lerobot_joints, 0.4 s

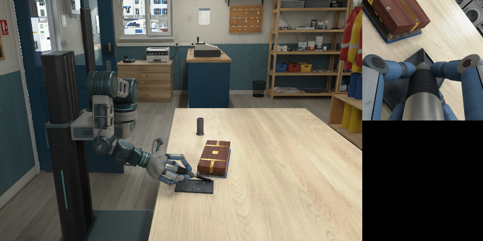R joints 52 44 65 114 -63 12 -5, 435 -394 809, 89 12 -44, 13 -99 -1, 25, tips 0 -27 155, 28 0 156, 0 17 156, -16 0 156. Torso joints 578. Base. Camera 431 -1495 1374, -1 95 -30, 100 1 -1
{"j1.pos": 51.6, "j2.pos": 43.9, "j3.pos": 65.2, "j4.pos": 114.4, "j5.pos": -63.4, "j6.pos": 12.3, "j7.pos": -4.9, "grip.pos": 15, "thumb_x.pos": 0.0, "thumb_y.pos": -26.9, "thumb_z.pos": 155.3, "index_x.pos": 27.9, "index_y.pos": 0.0, "index_z.pos": 155.8, "middle_x.pos": 0.0, "middle_y.pos": 16.6, "middle_z.pos": 156.3, "ring_x.pos": -15.5, "ring_y.pos": 0.0, "ring_z.pos": 156.3, "t1.pos": 578.4, "forward.pos": 0.0, "left.pos": 0.0, "turn_left.pos": 0.0}

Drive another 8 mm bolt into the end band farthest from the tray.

{"j1.pos": 52.4, "j2.pos": 44.2, "j3.pos": 64.1, "j4.pos": 115.1, "j5.pos": -63.2, "j6.pos": 13.8, "j7.pos": -5.3, "grip.pos": 6, "thumb_x.pos": 1.0, "thumb_y.pos": 1.0, "thumb_z.pos": 140.3, "index_x.pos": -14.0, "index_y.pos": -10.0, "index_z.pos": 127.8, "middle_x.pos": 6.0, "middle_y.pos": -13.4, "middle_z.pos": 136.3, "ring_x.pos": 13.5, "ring_y.pos": -11.0, "ring_z.pos": 136.2, "t1.pos": 578.5, "forward.pos": 0.0, "left.pos": 0.0, "turn_left.pos": 0.0}
